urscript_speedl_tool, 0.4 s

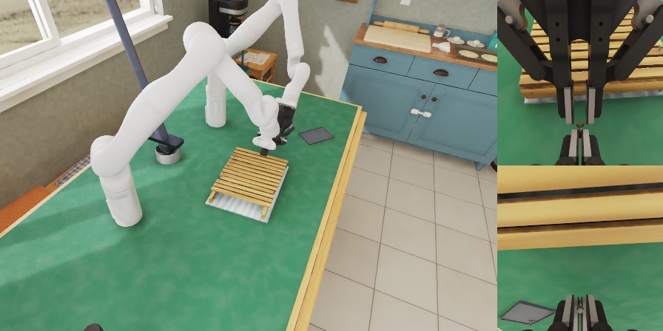R 150 803 1030, 22 82 52, -92 0 39, 12. L 169 816 1073, -27 72 -64, -92 0 40, 2. Camera 889, 4 67 74, 100 -5 0

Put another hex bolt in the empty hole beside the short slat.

speedl(in_tool([0.000, 0.000, 0.010, 0.01, 0.00, -0.01]), a=5) # right
rq_move(220) # right
speedl(in_tool([0.000, 0.000, 0.000, 0.00, 0.00, 0.00]), a=5) # left
rq_move(252) # left
